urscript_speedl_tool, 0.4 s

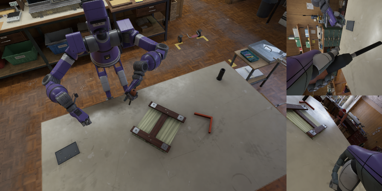R -423 968 525, 2 99 -16, 84 -10 -53, 0, tips 18 40 106, 19 52 108, 6 44 65, -10 42 57. L -87 814 571, 33 62 -72, 90 2 43, 0, tips 65 -96 79, 21 -30 73, 6 -26 66, -11 -26 62. Base. Camera 1119, -4 79 61, 100 5 0

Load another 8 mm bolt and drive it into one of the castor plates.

speedl(in_tool([0.096, 0.045, -0.010, -0.17, -0.05, -0.70]), a=5) # right
rq_move(255) # right
set_thumb([0.000, 0.000, 0.000]) # right
set_index([0.000, 0.000, 0.000]) # right
set_middle([0.000, 0.000, 0.000]) # right
set_ring([0.000, 0.000, 0.000]) # right
speedl(in_tool([-0.005, -0.046, 0.017, 0.17, 0.20, 0.00]), a=5) # left
rq_move(255) # left
set_thumb([0.000, 0.000, 0.000]) # left
set_index([0.000, 0.000, 0.000]) # left
set_middle([0.000, 0.000, 0.000]) # left
set_ring([0.000, 0.000, 0.000]) # left
set_base([0.000, 0.000, 0.000])
